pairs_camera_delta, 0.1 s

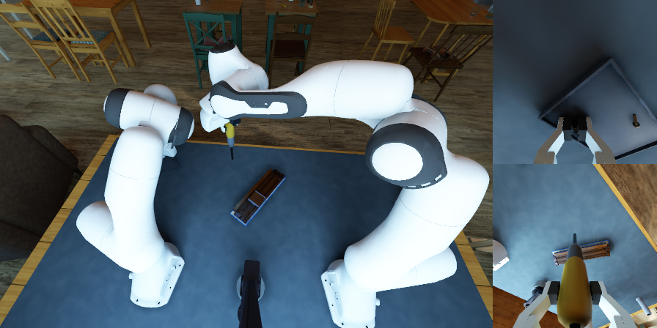R -63 -144 785, 0 59 81, 79 -50 36, 34. L -460 -48 1133, 0 59 81, 96 23 -17, 6. Camera 904, 0 -59 -81

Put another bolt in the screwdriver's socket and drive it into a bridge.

R: position x=+0 y=-1 z=-1 grip=-34 | L: position x=+1 y=-2 z=-2 rotation rx=+0.0 ry=+0.1 rz=+0.2 grip=-6
